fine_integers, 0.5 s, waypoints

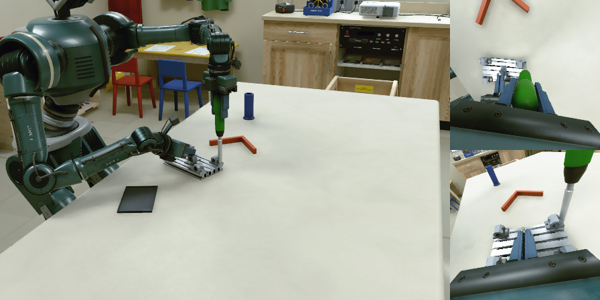R 411 56 59, 30 83 -46, 94 -34 0, 3. L 511 66 199, -1 0 -100, 87 -50 -1, 36. Base. Camera 1052 -1245 682, -34 85 -39, 93 37 -1
41112,5563,5888,-18590,-13091,-11319,279,51079,6573,19918,-27177,-15747,148,3619,0,0,0

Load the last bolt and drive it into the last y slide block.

41148,5571,5535,-18678,-13127,-11199,0,51079,6573,20318,-27168,-15729,174,2620,10,21,0
